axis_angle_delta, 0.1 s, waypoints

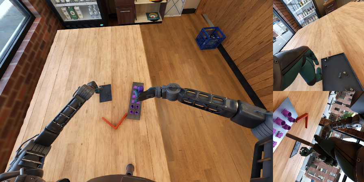R 464 53 193, 59 75 -29, -79 62 -1, 0, tips 66 95 79, 21 30 72, 5 27 64, -12 30 63. L 502 355 19, 5 -7 -100, -82 -57 0, 3, tips 18 -33 107, 18 -60 108, 6 -43 74, -10 -41 66. Base. Head 7 66. Camera 220 7 706, 41 5 -91, 12 -99 0

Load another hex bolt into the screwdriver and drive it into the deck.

right position: 0.0 0.0 0.0; rotation: -0.45 0.87 0.20 0.4; thumb: -0.1 0.0 0.1; index: 0.0 0.0 -0.5; middle: 0.0 0.3 -0.4; ring: 0.0 0.3 -0.5
left position: 0.0 0.0 0.0; rotation: -0.15 -0.08 -0.99 0.7; gripper: 0.3; thumb: 0.0 0.0 0.0; index: 0.0 0.0 0.0; middle: 0.0 0.0 0.0; ring: 0.0 0.0 0.0
base: 0.0 0.0 0.0
head: -0.6 0.0
